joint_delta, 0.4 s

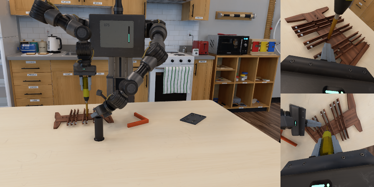R joints 104 17 -118 114 -63 3 5, 456 -130 184, 0 1 -100, -1 -100 -1, 29. L joints 74 1 -130 58 -5 46 -125, 484 -88 39, -41 -71 -58, -87 50 0, 0. Torso joints 770. Base. Camera 1677 187 503, -96 -2 -27, -3 100 2

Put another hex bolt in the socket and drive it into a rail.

R496497499499500495501471 B500500500
